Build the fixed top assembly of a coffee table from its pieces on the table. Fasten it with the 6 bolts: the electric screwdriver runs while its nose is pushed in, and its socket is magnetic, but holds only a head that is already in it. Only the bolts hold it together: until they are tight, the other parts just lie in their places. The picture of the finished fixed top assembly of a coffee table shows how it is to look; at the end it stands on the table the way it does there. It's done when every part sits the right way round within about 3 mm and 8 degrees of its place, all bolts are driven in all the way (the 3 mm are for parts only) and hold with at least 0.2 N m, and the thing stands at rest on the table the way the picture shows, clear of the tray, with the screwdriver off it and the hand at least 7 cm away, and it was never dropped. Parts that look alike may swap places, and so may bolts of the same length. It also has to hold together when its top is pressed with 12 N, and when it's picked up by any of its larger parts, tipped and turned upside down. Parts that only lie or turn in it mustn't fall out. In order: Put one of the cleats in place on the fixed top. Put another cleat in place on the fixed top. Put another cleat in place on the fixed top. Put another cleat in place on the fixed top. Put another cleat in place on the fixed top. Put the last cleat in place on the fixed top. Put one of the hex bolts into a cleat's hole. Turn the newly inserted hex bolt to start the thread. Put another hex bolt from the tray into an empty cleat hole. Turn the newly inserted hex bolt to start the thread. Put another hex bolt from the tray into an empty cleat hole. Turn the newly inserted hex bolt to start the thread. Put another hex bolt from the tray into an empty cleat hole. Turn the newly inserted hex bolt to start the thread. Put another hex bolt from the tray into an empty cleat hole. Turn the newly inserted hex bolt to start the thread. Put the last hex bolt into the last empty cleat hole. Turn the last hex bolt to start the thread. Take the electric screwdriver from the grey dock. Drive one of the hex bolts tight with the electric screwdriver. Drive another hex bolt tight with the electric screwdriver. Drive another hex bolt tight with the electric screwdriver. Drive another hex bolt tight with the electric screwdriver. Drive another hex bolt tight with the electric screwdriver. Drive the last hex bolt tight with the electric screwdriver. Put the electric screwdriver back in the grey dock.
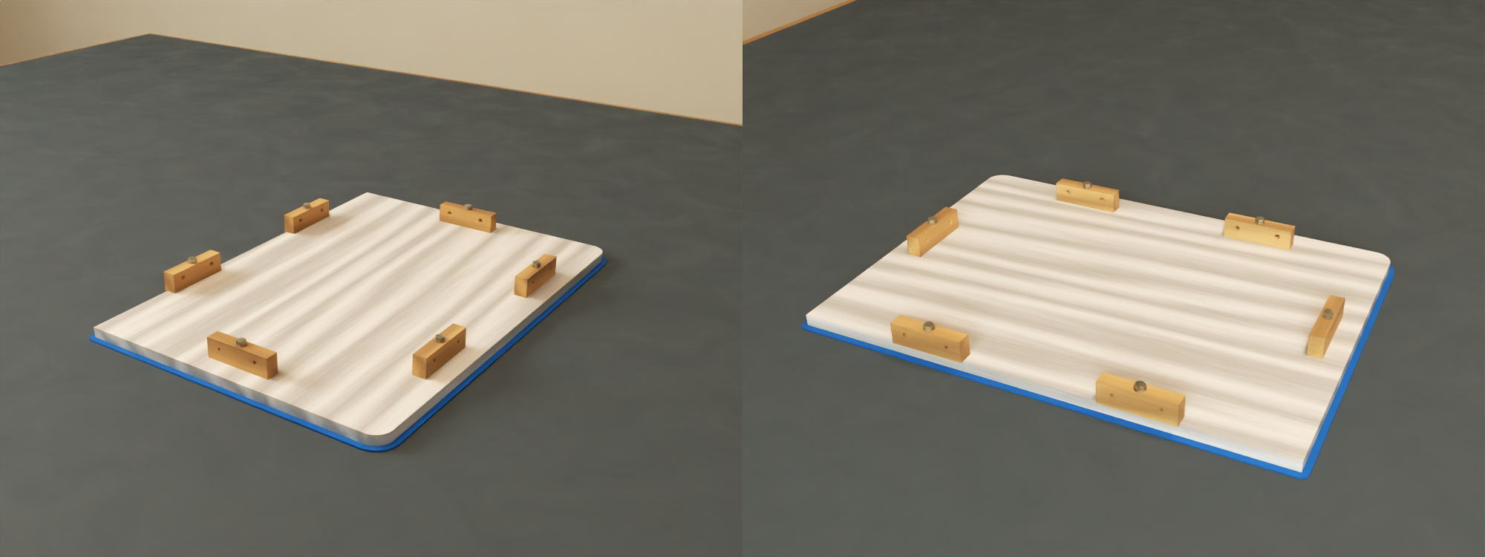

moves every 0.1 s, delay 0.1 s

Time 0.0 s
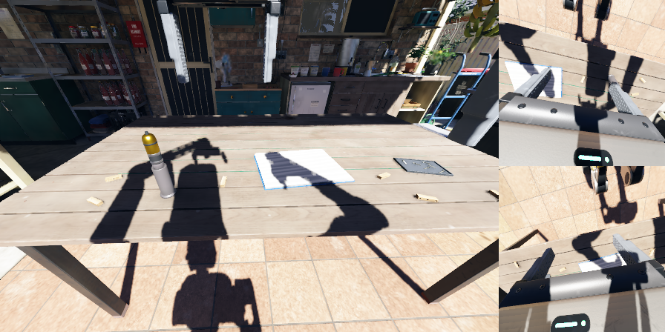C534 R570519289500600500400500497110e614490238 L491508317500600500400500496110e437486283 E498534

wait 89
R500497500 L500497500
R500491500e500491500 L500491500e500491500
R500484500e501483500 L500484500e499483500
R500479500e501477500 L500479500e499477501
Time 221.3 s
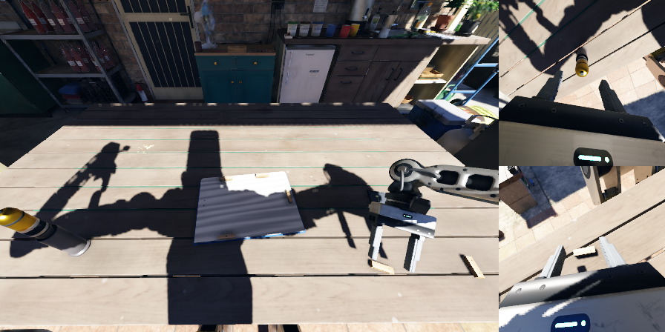C547 R582610273474561425406500533064e624538260 L386562284500600500572500430068e371538221 E501547

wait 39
R500501500
R500504499
R501509499
R500515499
R500516500500501500500
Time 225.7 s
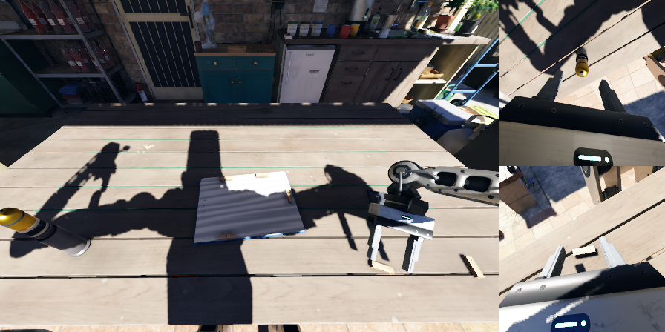C547 R582613273473561425406500533064e623539261 L386562284500600500572500430068e371538221 E501547

R500511500
R500506500
R500503500
R500502500
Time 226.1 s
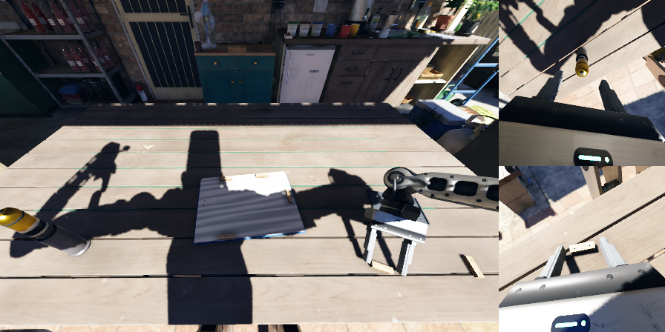C547 R582617273473561425406500534064e622541262 L386562284500600500572500430068e371538221 E501547

R500503500
R501503500500500500488
R501504500
hold
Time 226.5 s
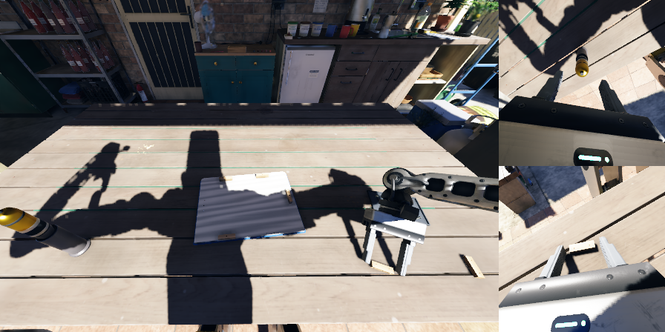C547 R582617273473560425406500534053e622541263 L386562284500600500572500430068e371538221 E501547

R500504500500500499493
hold
R501504499501500500490
hold
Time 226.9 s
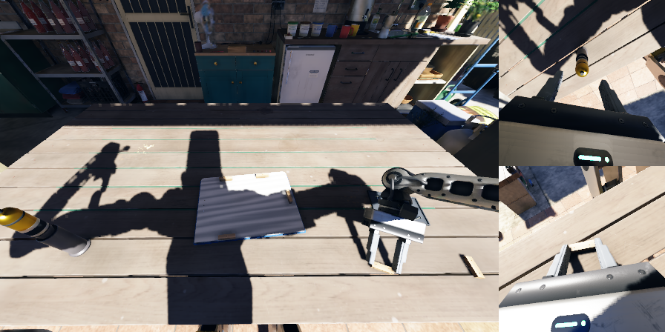C547 R582617273473560425406500534047e622541263 L386562284500600500572500430068e371538221 E501547

hold
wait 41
R501498499
R500487499
R495479503504499501500
